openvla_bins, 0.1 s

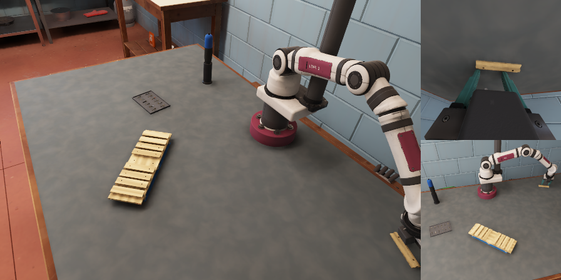R 524 283 728, 40 66 64, -12 -66 75, 50. Camera 685, 4 -75 -66

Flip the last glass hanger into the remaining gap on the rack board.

125 128 128 128 128 128 161
